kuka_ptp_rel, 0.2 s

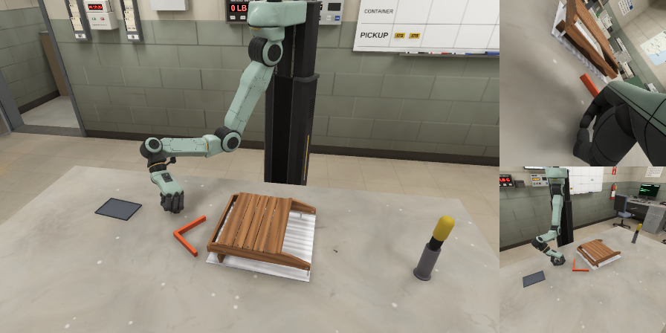R joints 15 25 81 45 -98 -99, 658 -2 0, 29 8 -95, 2 100 9, 0, tips 22 45 129, 25 65 130, 8 52 85, -13 49 76. Torso joints 548. Base. Camera 1147 823 768, -64 -56 -53, -65 76 -1

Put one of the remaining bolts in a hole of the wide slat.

PTP_REL {A1 -0.02, A2 0.02, A3 0.58, A4 0.05, A5 -0.39, A6 0.43}
GRIP(0.1)
SET_thumb({thumb_x 0.9, thumb_y 0.9, thumb_z -0.2})
SET_middle({middle_x 0.0, middle_y 0.1, middle_z -1.2})
SET_ring({ring_x 0.0, ring_y 0.0, ring_z -1.0})
